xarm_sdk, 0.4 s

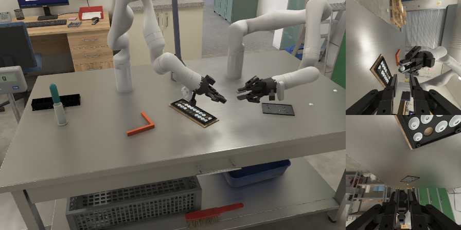R 519 67 137, 0 79 -61, -100 0 0, 18. L 525 168 148, -2 -98 -18, 0 -18 98, 26. Camera 1579 -363 778, -82 17 -54, 21 98 -2
right.set_servo_cartesian([519.2, 67.0, 136.7, -180.0, 52.2, -90.1])
right.set_gripper_position(176)
left.set_servo_cartesian([525.0, 167.7, 147.7, 100.3, 0.2, -1.4])
left.set_gripper_position(263)

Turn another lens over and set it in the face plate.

right.set_servo_cartesian([519.5, 85.8, 140.6, -180.2, 55.2, -90.1])
right.set_gripper_position(131)
left.set_servo_cartesian([524.6, 154.0, 143.7, 99.6, 0.1, 0.1])
